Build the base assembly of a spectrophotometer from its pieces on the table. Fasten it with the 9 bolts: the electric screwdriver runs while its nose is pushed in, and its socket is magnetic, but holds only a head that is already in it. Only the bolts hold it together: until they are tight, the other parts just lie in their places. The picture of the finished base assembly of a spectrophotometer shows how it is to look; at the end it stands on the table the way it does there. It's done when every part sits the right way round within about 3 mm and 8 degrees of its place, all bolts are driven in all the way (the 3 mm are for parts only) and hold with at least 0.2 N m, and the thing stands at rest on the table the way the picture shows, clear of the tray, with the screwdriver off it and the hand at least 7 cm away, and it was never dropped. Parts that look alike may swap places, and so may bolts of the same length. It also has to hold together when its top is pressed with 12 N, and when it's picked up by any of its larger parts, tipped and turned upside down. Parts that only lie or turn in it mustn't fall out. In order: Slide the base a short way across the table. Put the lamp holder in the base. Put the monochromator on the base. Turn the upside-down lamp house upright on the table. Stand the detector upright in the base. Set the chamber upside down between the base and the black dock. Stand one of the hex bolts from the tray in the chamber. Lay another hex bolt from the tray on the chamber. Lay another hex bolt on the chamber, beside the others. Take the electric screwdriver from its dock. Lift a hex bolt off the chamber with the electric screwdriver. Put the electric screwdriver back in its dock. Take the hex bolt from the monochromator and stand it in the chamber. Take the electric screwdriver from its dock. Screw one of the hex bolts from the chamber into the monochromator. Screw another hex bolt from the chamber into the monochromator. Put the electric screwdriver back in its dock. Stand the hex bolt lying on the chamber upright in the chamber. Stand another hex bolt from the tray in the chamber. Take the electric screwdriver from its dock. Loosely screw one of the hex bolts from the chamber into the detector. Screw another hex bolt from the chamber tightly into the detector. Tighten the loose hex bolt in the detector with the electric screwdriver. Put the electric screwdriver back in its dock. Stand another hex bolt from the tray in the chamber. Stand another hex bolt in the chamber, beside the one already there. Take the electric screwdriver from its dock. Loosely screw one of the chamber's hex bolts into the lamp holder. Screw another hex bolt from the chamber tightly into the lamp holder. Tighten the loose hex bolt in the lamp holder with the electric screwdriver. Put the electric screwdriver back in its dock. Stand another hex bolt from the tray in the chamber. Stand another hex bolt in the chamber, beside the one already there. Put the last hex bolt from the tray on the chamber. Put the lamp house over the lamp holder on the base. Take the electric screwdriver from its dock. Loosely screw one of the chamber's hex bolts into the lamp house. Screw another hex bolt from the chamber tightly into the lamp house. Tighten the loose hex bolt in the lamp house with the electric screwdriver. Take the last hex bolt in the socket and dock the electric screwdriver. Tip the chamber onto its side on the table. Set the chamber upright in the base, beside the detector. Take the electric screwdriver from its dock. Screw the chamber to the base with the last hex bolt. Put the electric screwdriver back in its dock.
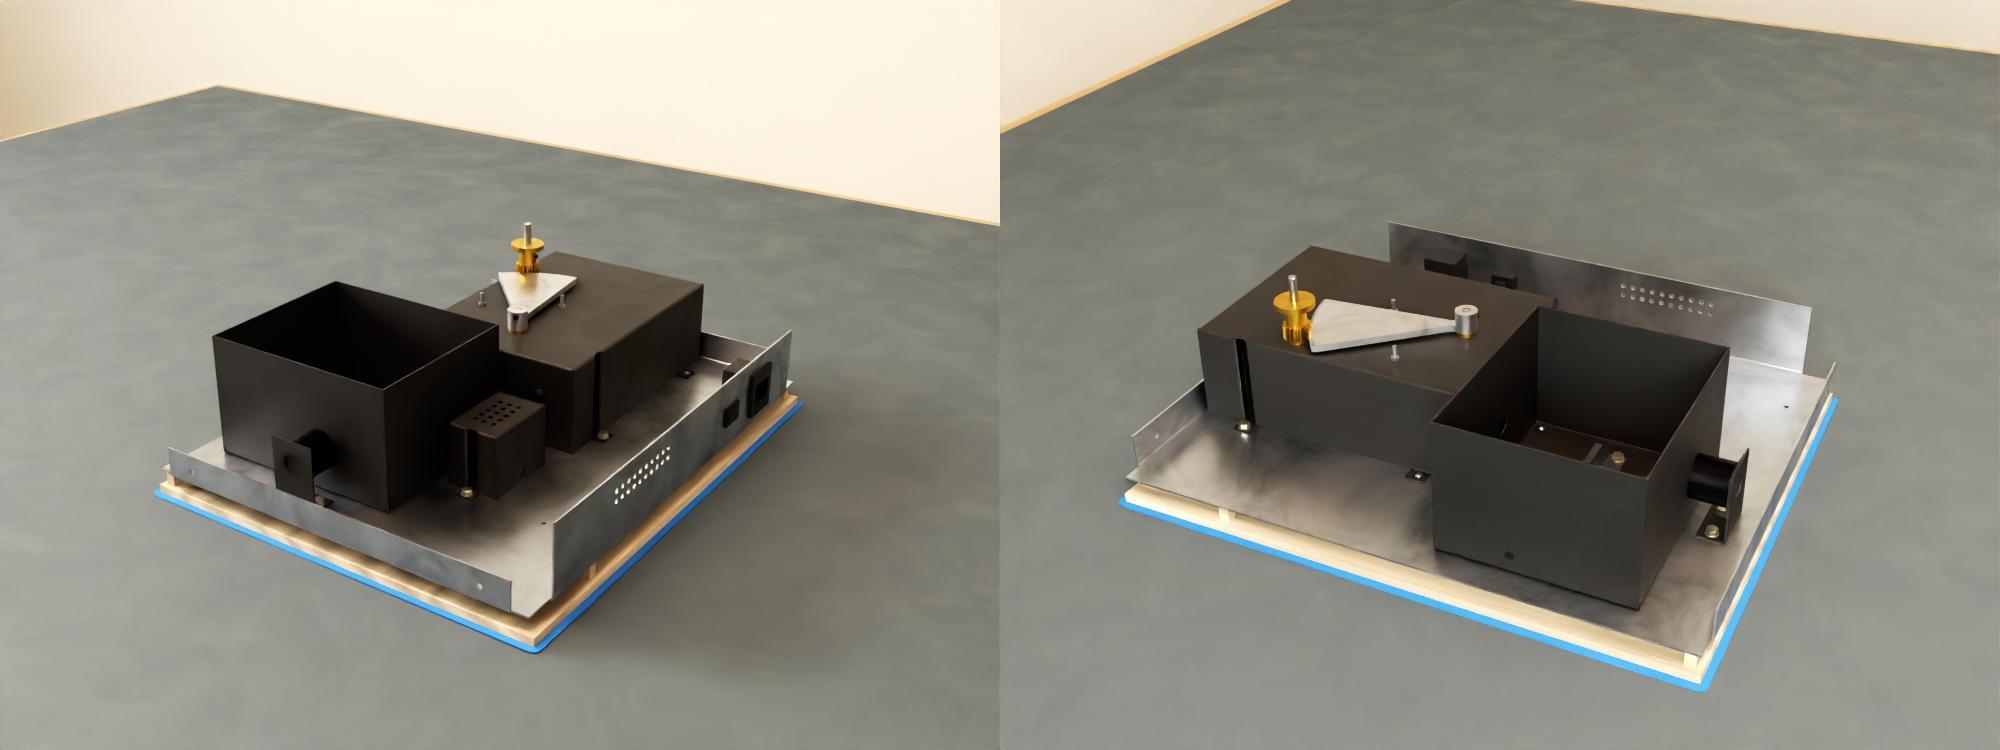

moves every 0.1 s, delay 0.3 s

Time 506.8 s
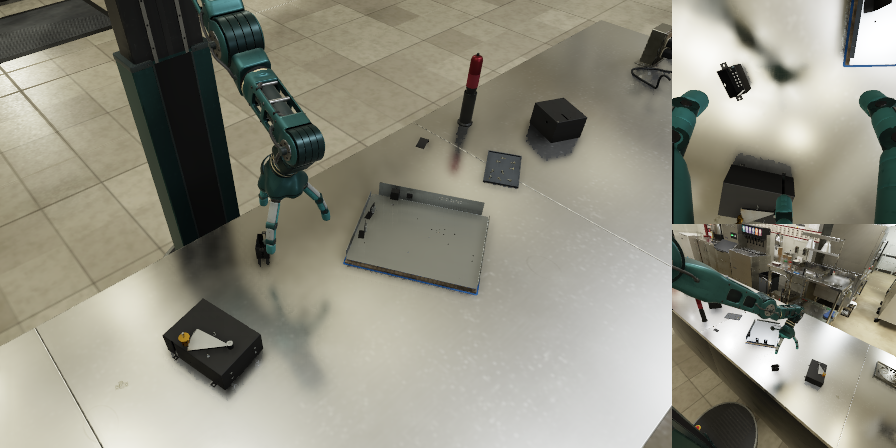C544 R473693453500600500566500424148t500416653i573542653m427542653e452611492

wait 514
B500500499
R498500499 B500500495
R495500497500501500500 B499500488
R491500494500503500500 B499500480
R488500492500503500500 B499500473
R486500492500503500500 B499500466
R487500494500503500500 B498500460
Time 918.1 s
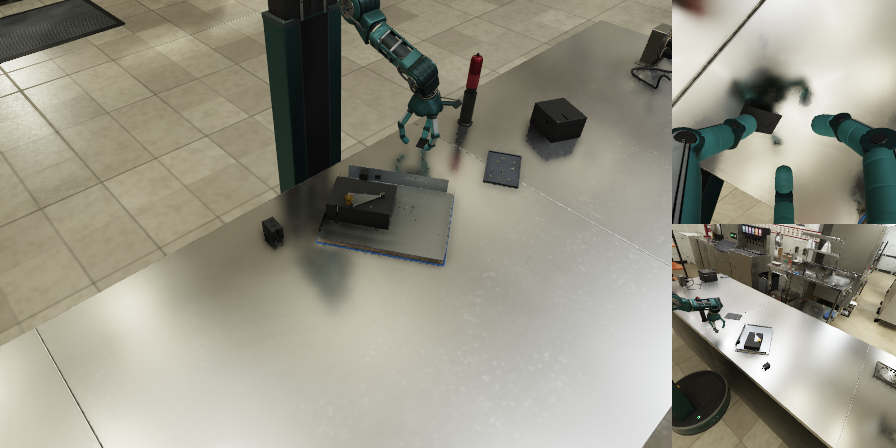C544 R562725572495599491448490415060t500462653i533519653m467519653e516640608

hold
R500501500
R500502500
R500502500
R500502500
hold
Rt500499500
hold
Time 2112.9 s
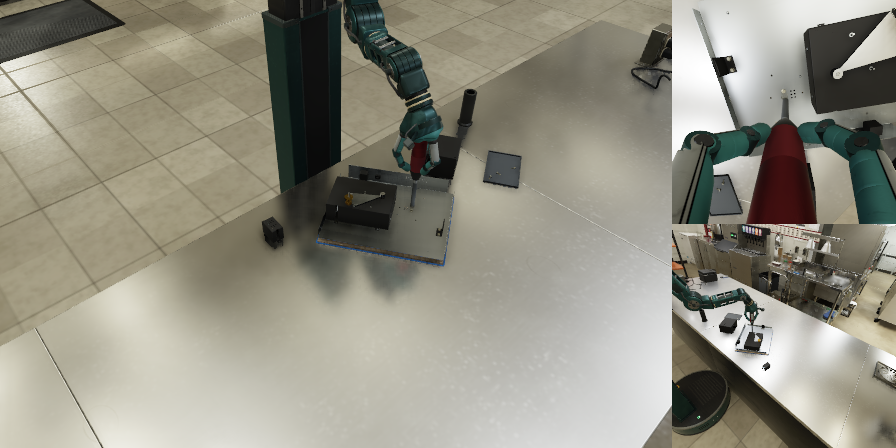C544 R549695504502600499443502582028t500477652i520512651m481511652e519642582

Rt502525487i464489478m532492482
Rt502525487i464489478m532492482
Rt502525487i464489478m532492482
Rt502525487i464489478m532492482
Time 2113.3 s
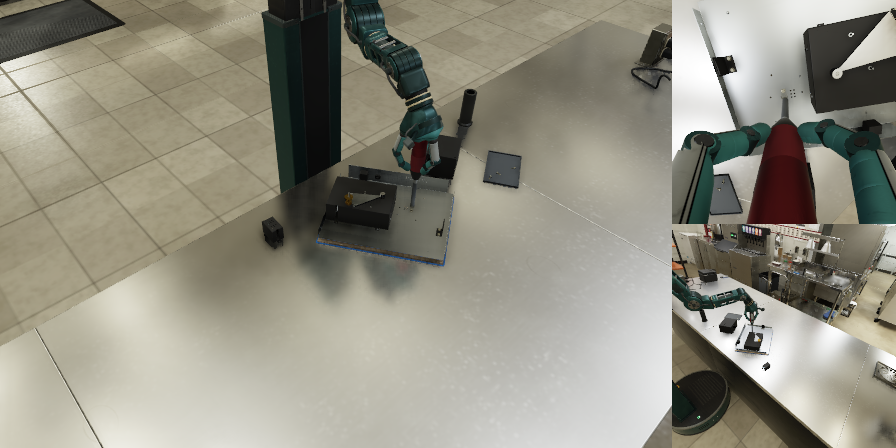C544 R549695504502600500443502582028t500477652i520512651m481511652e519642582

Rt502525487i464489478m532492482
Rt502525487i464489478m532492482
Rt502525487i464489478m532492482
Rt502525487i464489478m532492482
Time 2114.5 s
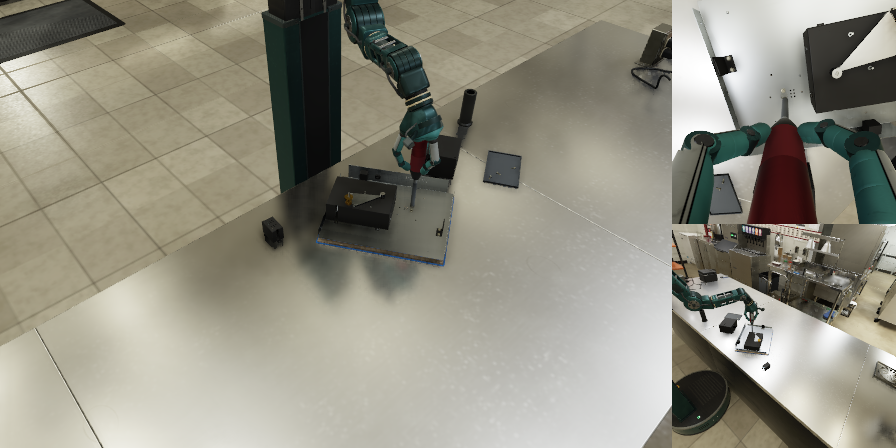C544 R549695504502600500443501582028t500477652i520512651m481511652e519642582

R499482492501500501500t502525487i464489478m532492482
R498492489t502525487i464489477m532492482
R498502488501500501500t502525487i463489477m532492482
R499503492t502525487i463488477m532492482
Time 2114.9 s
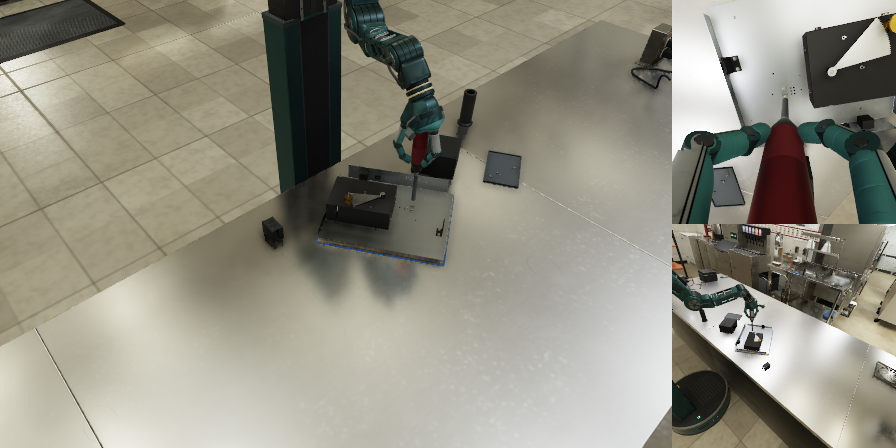C544 R549687502502600499443502582028t500477652i520512651m481511652e519641579

Rt502525487i463489477m532492482
Rt502525487i464489477m532492482
Rt502525487i464489477m532492482
Rt502525487i463489477m532492482
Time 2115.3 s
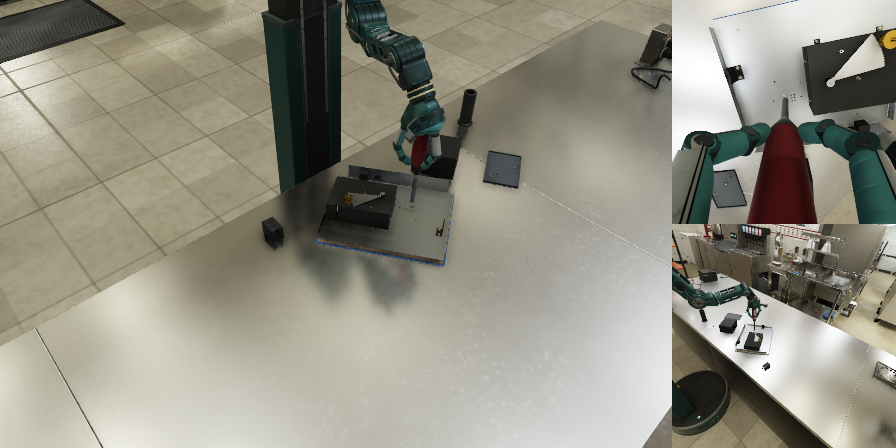C544 R548688498501600501443500582028t500477652i520512651m481511652e520639576

Rt502525487i463489477m532492482
Rt502525487i463489477m532492482
Rt502525487i464489477m532492482
Rt502525487i464489477m532492482
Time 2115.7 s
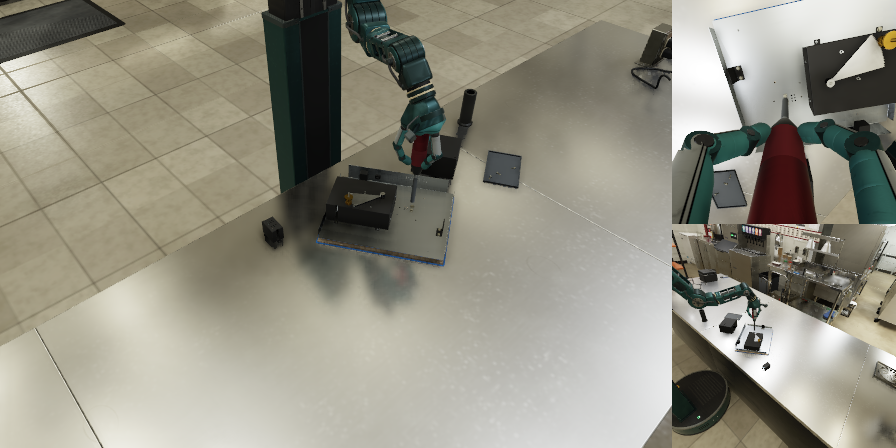C544 R548687499501600501443500582028t500477652i520512651m481511652e520639576

Rt502525487i463489477m532492482
Rt502525487i463488477m532492482
Rt502525487i463489477m532492482
Rt502525487i464489478m532492482
Rt502525487i464489478m532492482
Rt502525487i463488477m532492482
Rt502525487i463488477m532493482
Rt502525487i463488477m532493482
Rt502525487i464489478m532492482
Rt502525487i464489478m532492482
Rt502525487i464488477m532493482
Rt502525487i463488477m532493482
Rt502525487i463488477m532493482
Rt502525487i464489478m532493483
Rt502525487i464489478m532493482
Rt502525487i464488477m532493482
Rt502525487i463488477m532493482
Rt502525487i463488477m532493482
Rt502525487i464488478m532493483
Rt502525487i464489478m532493483
Rt502525487i464488478m532493483
Rt502525487i463488477m532493482
Rt502525487i463488477m532493482
Rt502525487i464488477m532493482
Rt502525487i464488478m532493483
Rt502525487i464488478m532493483
Rt502525487i464488477m532493482
Rt502525487i463488477m532493482
Rt502525487i464488477m532493482
Rt502525487i464488478m532493483
Rt502525487i464488478m532493483
Rt502525487i464488477m532493482
Rt502525487i463488477m532493482
Rt502525487i464488477m532493482
Rt502525487i464488478m532493483
Rt502525487i464488478m532493483
Rt502525487i464488477m532493482
Rt502525487i463488477m532493482
Rt502525487i464488477m532493482
Rt502525487i464488478m532493483
Rt502525487i464488478m532493483
Rt502525486i464488477m532493482
Rt502525487i464488477m532493482
Rt502525487i464488477m532493482
Rt502525487i464488478m531493483
Rt502525487i464488478m531493483
Rt502525487i464488478m532493483
Rt502525487i464488477m532493482
Rt502525487i464488477m532493482
Rt502525487i464488478m532493483
Rt502525487i464488478m531493483
Rt502525487i464488478m531493483
Rt502525486i464488477m532493482
Rt502525486i464488477m532493482
Rt502525487i464488478m532493483
Rt502525487i464488478m531493483
Rt502525487i464488478m531493483
Rt502525486i464488477m532493482
Rt502525486i464488477m532493482
Rt502525487i464488478m531493483
Rt502525487i464488478m531493483
Rt502525487i464488478m531493483
Rt502525486i464488477m532493482
Rt502525486i464488477m532493482
Rt502525487i464488478m531493483
Rt502525487i464488478m531493483
Rt502525487i464488478m531493483
Rt502525486i464488477m531493482
Rt502525486i464488477m531493482
Rt502525487i464488478m531493483
Rt502525487i464488478m531493483
Rt502525487i464488478m531493483
Rt502525487i464488478m531493483
Rt502525487i464488478m531493483
Rt502525486i464488477m531493482
Rt502525486i464488477m531493482
Rt502525487i464488478m531493483
Rt502525487i464488478m531493483
Rt502525487i464488478m531493483
Rt502525487i464488478m531493483
Rt502525487i464488478m531493483
Rt502525487i464488478m531493483
Rt502525487i464488478m531493483
Rt502525487i464488478m531493483
Rt502525487i464488478m531493483
Rt502525487i464488478m531493483
Rt502525487i464488478m531493483
Rt502525487i464488478m531493483
Rt502525487i464488478m531493483
Rt502525487i464488478m531493483
Rt502525487i464488478m531493483
Rt502525487i464488478m531493483
Rt502525487i464488478m531493483
Rt502525487i464488478m531493483
Rt502525487i464488478m531493483
Rt502525487i464488478m531493483
Rt502525487i464488478m531493483
Rt502525487i464488478m531493483
Rt502525487i464488478m531493483
Rt502525487i464488478m531493483
Rt502525487i464488478m531493483
R500499501t502525487i464488478m531493483
R499504501499500499500t502525487i464488478m531493483
R499510501t502525487i464488478m531493483
R499511501t502525487i464487478m531493483
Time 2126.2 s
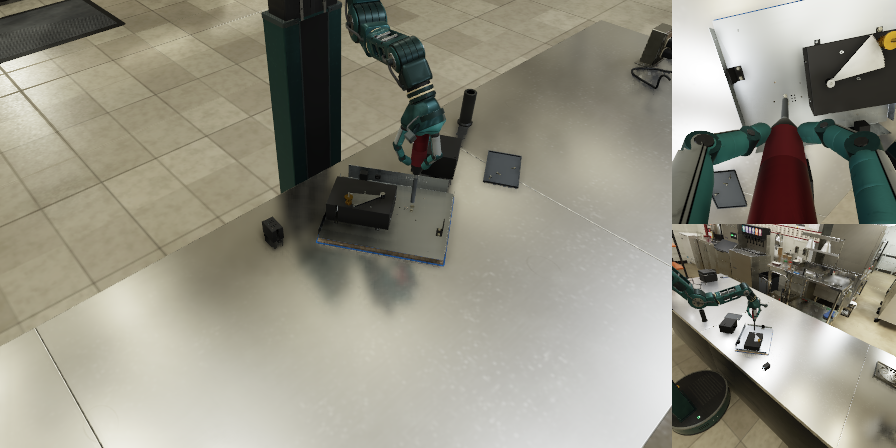C544 R548687499501600501443500582028t500477652i520512651m481511652e520639576

R499509501t502525486i464487477m531493482
R500506501t502525486i464487477m531493482
R500504501t502525486i464487477m531493482
R500501501t502525487i464487478m531493483
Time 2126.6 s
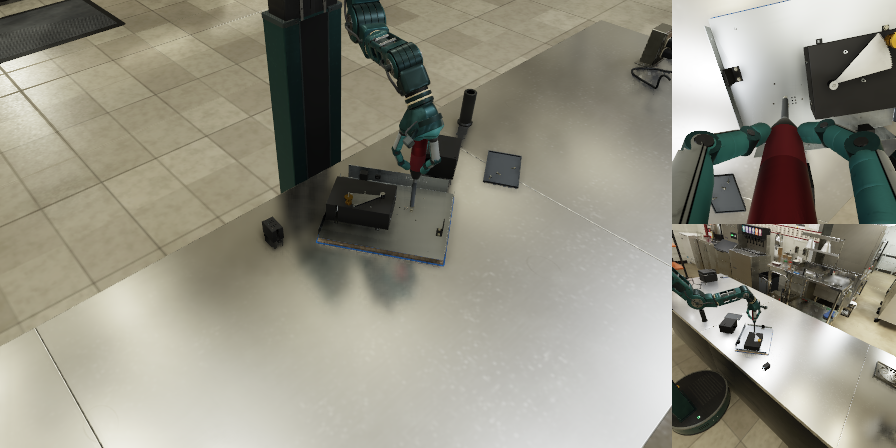C544 R548692499502600500443501582028t500477652i520512651m481511652e519640577

Rt502525487i464487478m531493483
Rt502525487i464487478m531493483
Rt502525487i464487477m531493483
Rt502525487i464487477m531493483
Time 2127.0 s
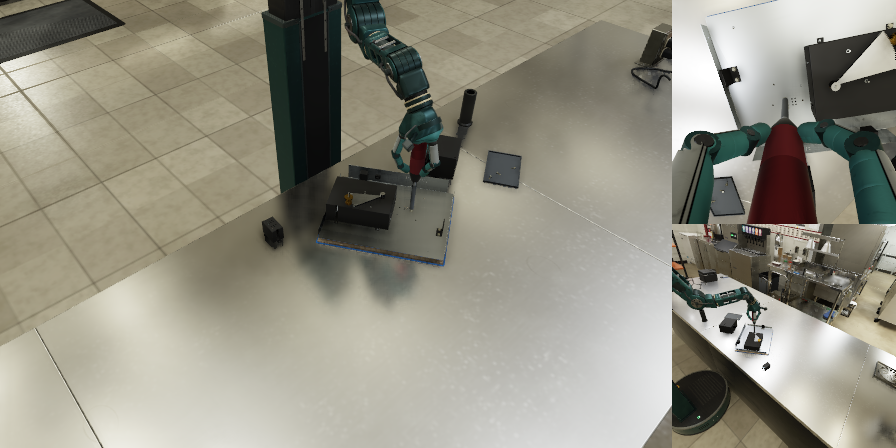C544 R548693499502600500443501582028t500477652i520512651m481511652e519640578

Rt502525487i464487477m531493483
Rt502525486i464487477m531493482
Rt502525486i464487477m531493482
Rt502525486i464487477m531493482
R500499500t502525487i464487478m531493483
Rt502525487i464487478m531493483
Rt502525487i464487477m531493483
Rt502525487i464487477m531493483
Rt502525487i464487477m531493483
Rt502525486i464487477m531493482
Rt502525486i464487477m531493482
Rt502525486i464487477m531493482
Rt502525487i464487478m531493483
R500499500t502525487i464487478m531493483
R500500499t502525487i464487477m531493483
R500501499t502525487i464487477m531493483
R500502500t502525487i464487477m531493483
Rt502525487i464487477m531493483
R500501501t502525487i464487478m531493483
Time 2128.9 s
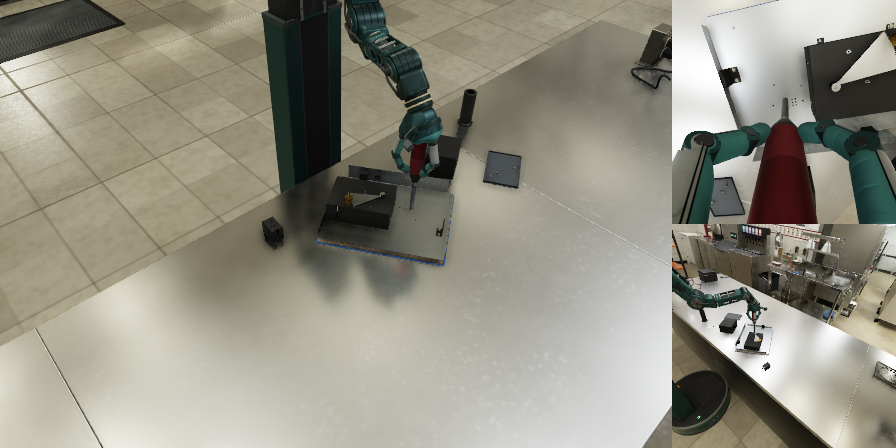C544 R548694499502600500443501582028t500477652i520512651m481511652e519640577

R500502501500500499500t502525487i464487478m531493483
Rt502525487i464487478m531493483
R500501501500500500500t502525487i465488479m531493483
Rt502525487i465488478m531493483
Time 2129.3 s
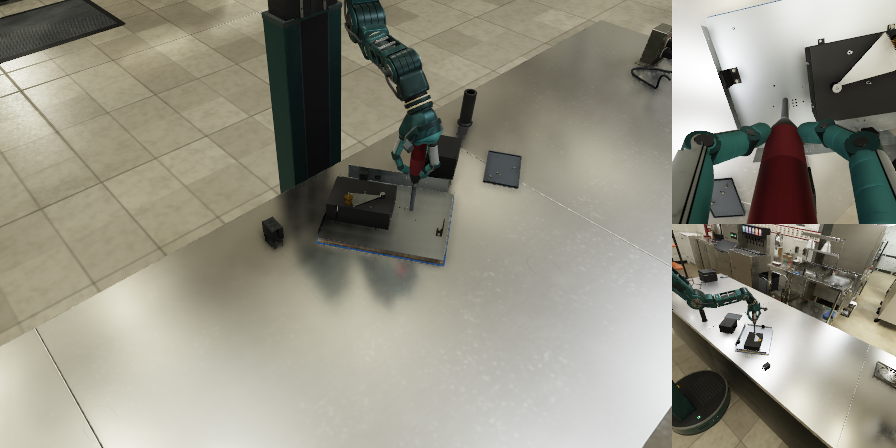C544 R548694499502600500443501582028t500477652i520512651m481511652e519640577

Rt502525487i464487478m531493483
R500502500t502525487i464487478m531493483
R499505500t502525487i464487478m531493483
R499507500t502525487i464487478m531493483
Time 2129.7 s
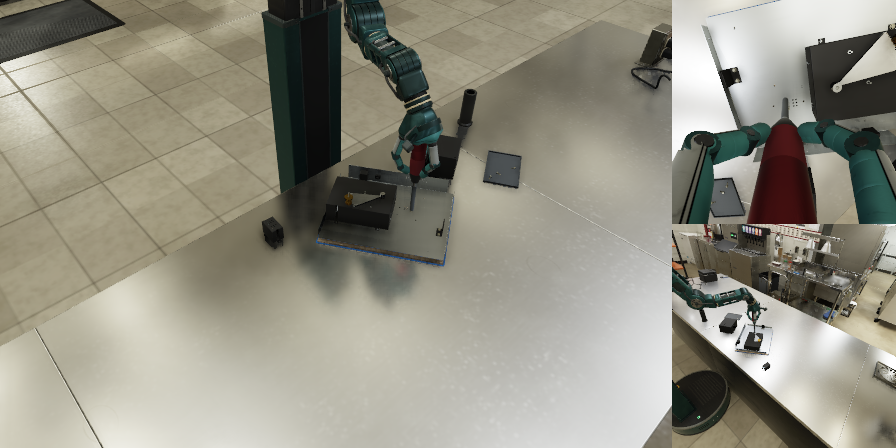C544 R548694499502600499443502582028t500477652i520512651m481511652e519640577

R500506501t502525487i464487478m531493483
R500505501t502525487i465488479m531493483
R501505501t502525487i466488480m531493483
Rt502525487i466488480m531493483
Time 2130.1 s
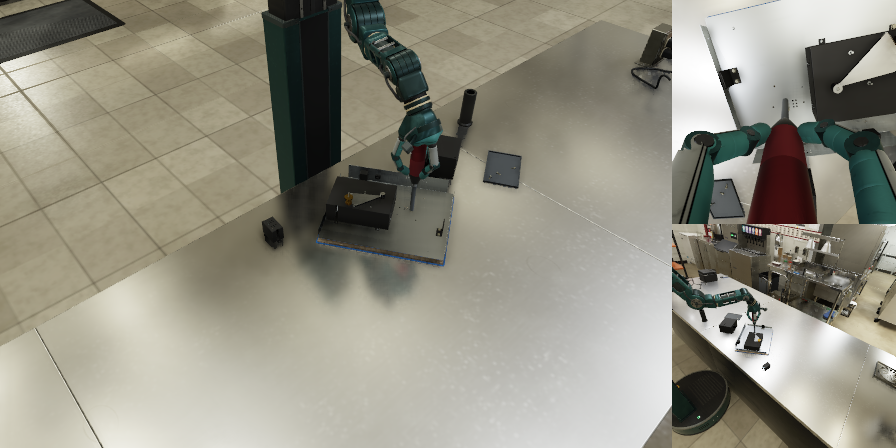C544 R548695499502600499443502582028t500478652i520512651m481511652e519640577

R501505500t502525487i465488479m531493483
Rt502525487i464487478m531493483
R499506500t502525486i463487476m531493483
Rt502525486i465487478m531493483
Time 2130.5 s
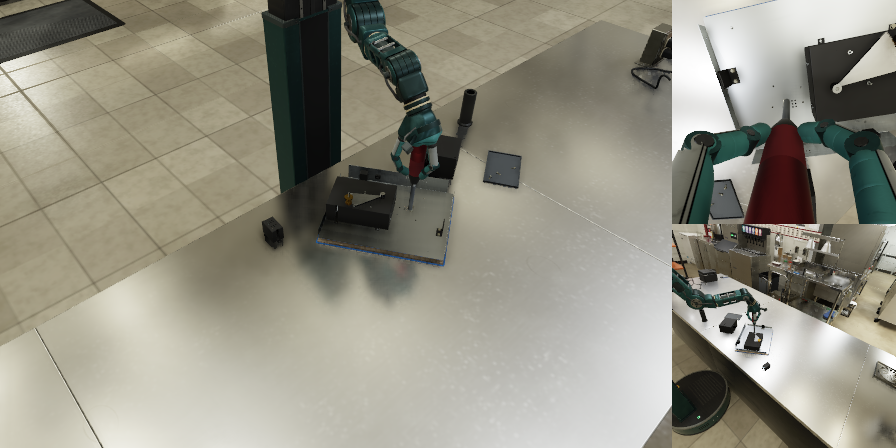C544 R548695499502600499443502582028t500477652i520512651m481511652e519640577

Rt502525487i465488479m531493483
Rt502525486i465488479m531493483
Rt502525487i465488479m531493483
Rt502525486i465488478m531493483
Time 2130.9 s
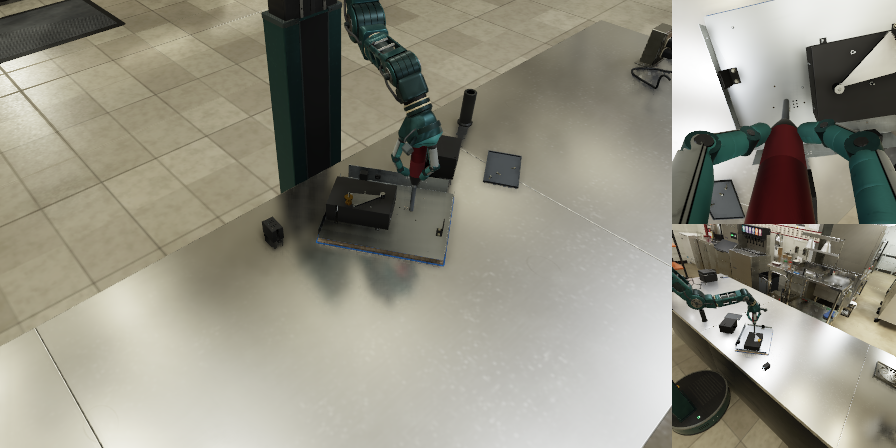C544 R548696499503600499443502582028t500477652i520512651m481511652e519640577

Rt502525486i465488478m531493483
Rt502525486i465488478m531493483
Rt502525487i465488479m531493483
Rt502525487i465488479m531493483
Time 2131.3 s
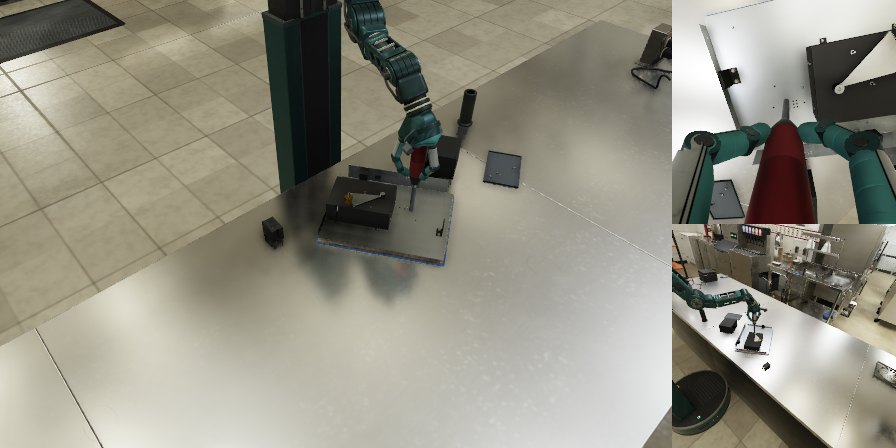C544 R548696499503600499443502582028t500477652i520512651m481511652e519640577

Rt502526487i465488479m531493483
Rt502526487i465488479m531493483
Rt502526486i465488479m531493483
Rt502526486i465488478m531493483
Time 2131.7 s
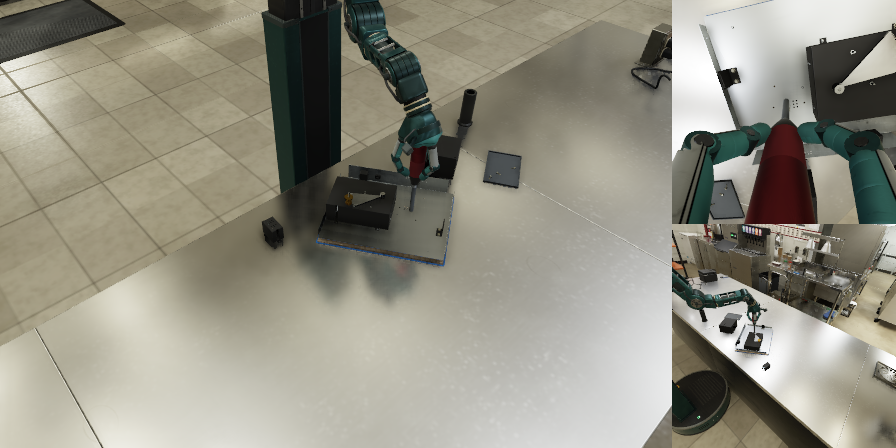C544 R548696499503600499443502582028t500477652i520512651m481511652e519640577

Rt502526486i465488478m531493483
R500504501t502526486i465488478m531493483
Rt502526486i465487478m531493483
Rt502526486i465488479m531493483
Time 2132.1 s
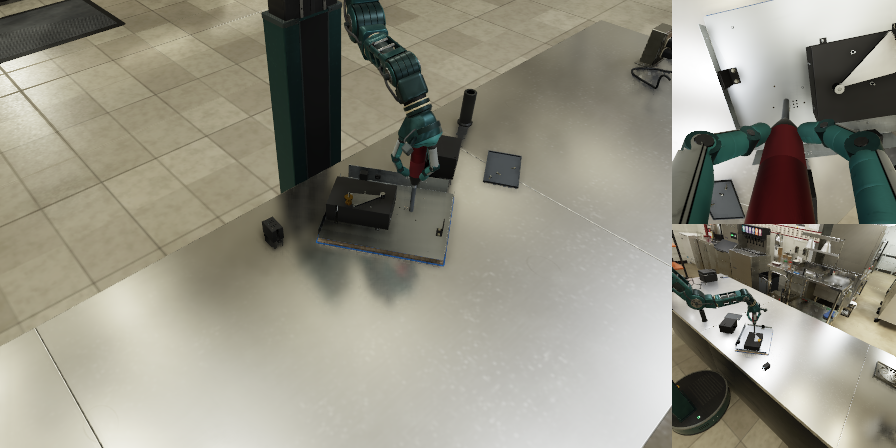C544 R548696499503600499443502582028t500477652i520512651m481511652e519640577

Rt502526486i465488479m531493483
Rt502526486i465488479m531493483
Rt502526486i465488479m531493483
Rt502526486i465488479m531493483
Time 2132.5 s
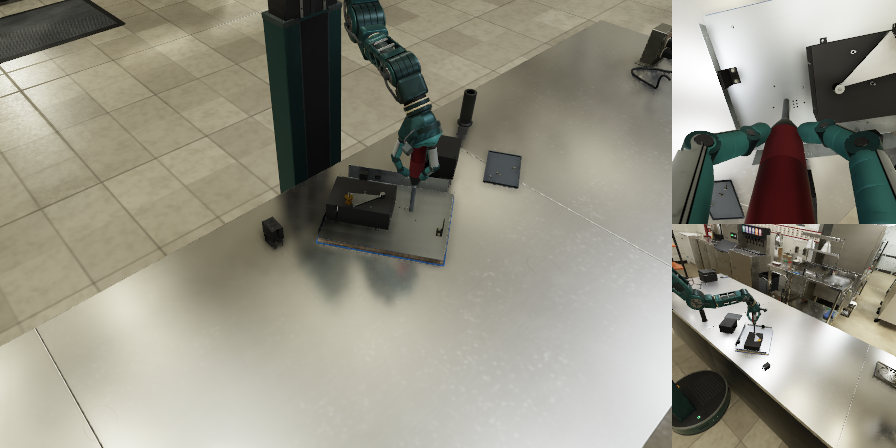C544 R548696499503600499443502582028t500477652i520512651m481511652e519640577

Rt502526486i465488479m531493483
Rt502526486i465488479m531493483
Rt502526486i465488479m531493483
Rt502526486i465488479m531493483
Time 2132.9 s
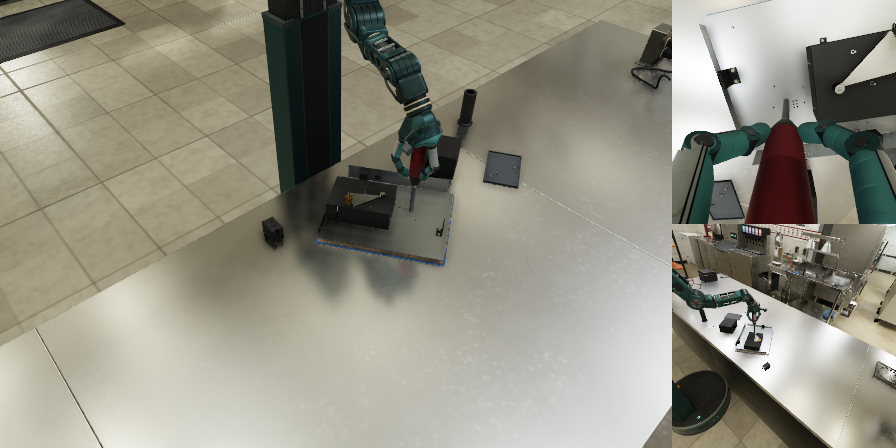C544 R548696499503600499443502582028t500477652i520512651m481511652e519640577

Rt502526486i465488479m531493483
Rt502526486i465488479m531493483
Rt502526486i465488479m531493483
Rt502526486i465488479m531493483
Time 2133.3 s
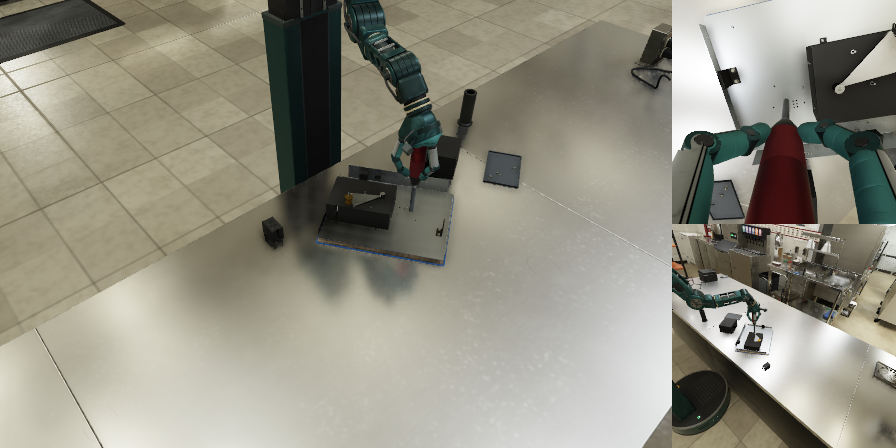C544 R548696499503600499443502582028t500477652i520512651m481511652e519640577

R499503500t502526486i465488479m531493483
R499500500t502526486i465488479m531493483
R500497500t502526486i465487479m531493483
Rt502526486i465487479m531493483
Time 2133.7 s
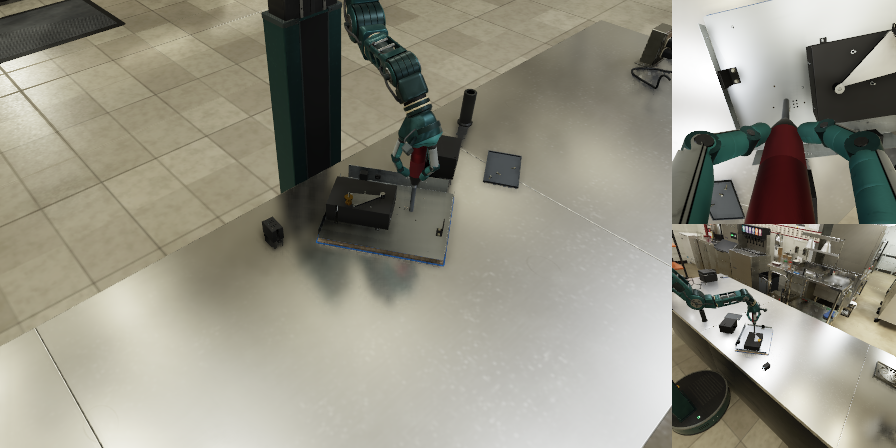C544 R548696499503600499443502582028t500477652i520512651m481511652e519640577

Rt502526486i465487478m531493483
Rt502526486i465487478m531493483
Rt502526486i465487478m531493483
Rt502526486i465487478m531493483
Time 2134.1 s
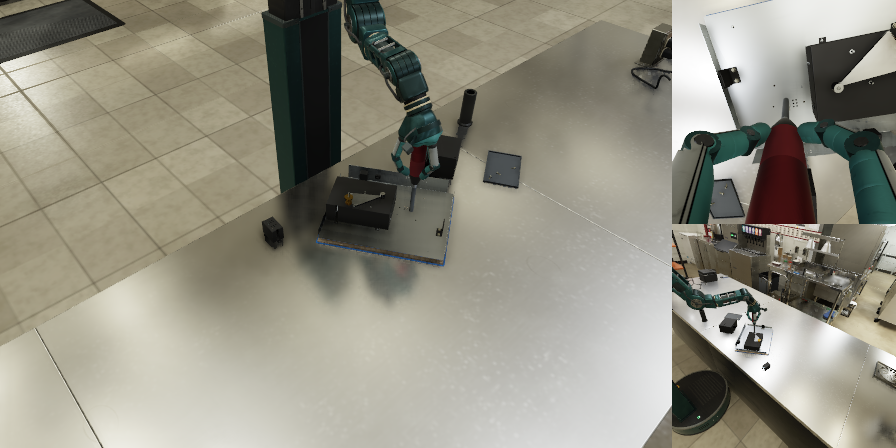C544 R548695499502600500443502582028t500477652i520512651m481511652e519640578

R500498500t502526486i465487478m531493483
R500495500t502526486i465487478m531493483
R500490499t502526486i465487478m531493483
R500484499t502526486i464487478m531493483
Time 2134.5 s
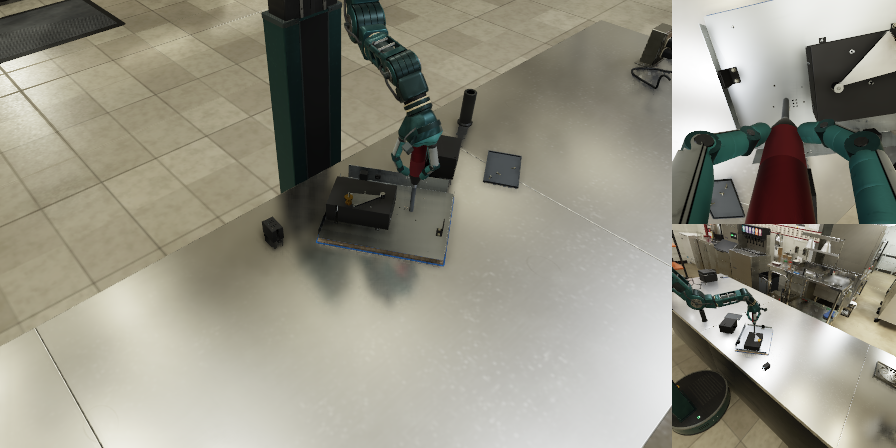C544 R548695499502600500443502582028t500477652i520512651m481511652e519640578

R500482500t502526486i465487478m531493483
R500483501t502526486i465487478m531493483
R500487500t502526486i465487478m531493483
Rt502526486i465487478m531493483
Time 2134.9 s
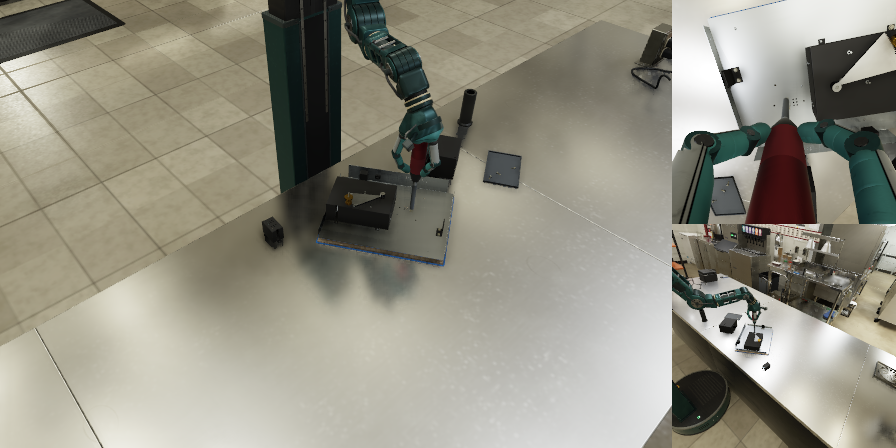C544 R548691499502600499443502582028t500477652i520512651m481511652e519640577

R500498500t502526486i465487478m531493483
Rt502526486i465487478m531493483
Rt502526486i465487478m531493483
Rt502526486i465487478m531493483
